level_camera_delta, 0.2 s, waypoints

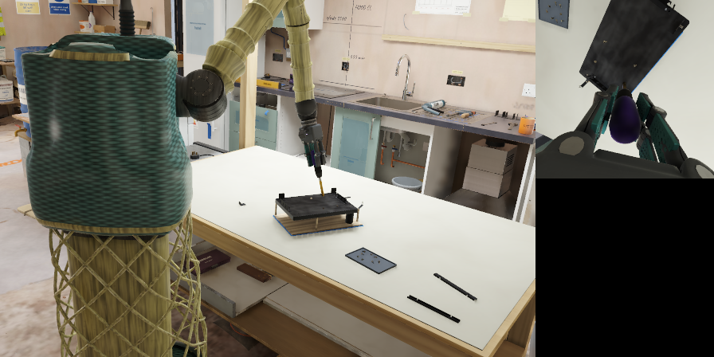R 223 578 1842, 25 96 -15, -62 27 74, 32. Base. Camera 800, 1 34 94, 100 -4 0

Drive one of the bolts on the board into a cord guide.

R488505508498513487468 B500500500
